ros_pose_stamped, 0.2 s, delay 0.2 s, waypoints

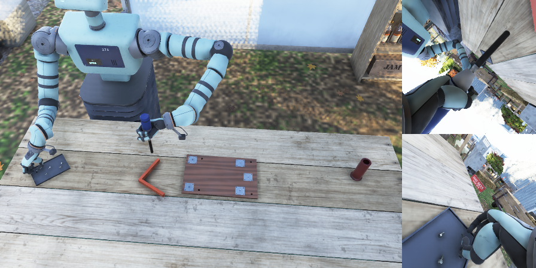R 522 -244 771, 0 -1 -100, 67 -74 0, 5, tips 15 27 91, 15 52 92, 6 37 62. L 510 236 1013, 85 -52 -8, 53 84 11, 0, tips 31 -55 86, 16 -29 60, 5 -28 60. Base. Camera 1201 517 1905, -63 -5 -77, -7 100 0
right_pose: {position: {x: 0.5222, y: -0.2438, z: 0.7710}, orientation: {x: 0.934, y: 0.357, z: -0.002, w: 0.003}}
right_gripper: {position: 0.0049}
right_thumb: {thumb_x: 0.0150, thumb_y: 0.0267, thumb_z: 0.0907}
right_index: {index_x: 0.0151, index_y: 0.0519, index_z: 0.0921}
right_middle: {middle_x: 0.0057, middle_y: 0.0365, middle_z: 0.0619}
left_pose: {position: {x: 0.5103, y: 0.2361, z: 1.0135}, orientation: {x: 0.239, y: 0.696, z: -0.146, w: 0.661}}
left_gripper: {position: 0.0000}
left_thumb: {thumb_x: 0.0307, thumb_y: -0.0548, thumb_z: 0.0857}
left_index: {index_x: 0.0164, index_y: -0.0293, index_z: 0.0603}
left_middle: {middle_x: 0.0046, middle_y: -0.0281, middle_z: 0.0598}
base: {forward: 0.0000, left: 0.0000, turn_left: 0.000}

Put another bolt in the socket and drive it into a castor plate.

right_pose: {position: {x: 0.5222, y: -0.2438, z: 0.7650}, orientation: {x: 0.936, y: 0.353, z: -0.003, w: 0.002}}
right_gripper: {position: 0.0042}
right_thumb: {thumb_x: 0.0150, thumb_y: 0.0265, thumb_z: 0.0908}
right_index: {index_x: 0.0149, index_y: 0.0517, index_z: 0.0923}
right_middle: {middle_x: 0.0057, middle_y: 0.0365, middle_z: 0.0620}
left_pose: {position: {x: 0.4968, y: 0.1449, z: 1.0235}, orientation: {x: 0.329, y: 0.661, z: -0.230, w: 0.634}}
left_thumb: {thumb_x: 0.0287, thumb_y: -0.0627, thumb_z: 0.0798}
left_index: {index_x: 0.0180, index_y: -0.0363, index_z: 0.0424}
left_middle: {middle_x: 0.0055, middle_y: -0.0372, middle_z: 0.0470}
base: {forward: 0.0000, left: -0.0006, turn_left: 0.000}
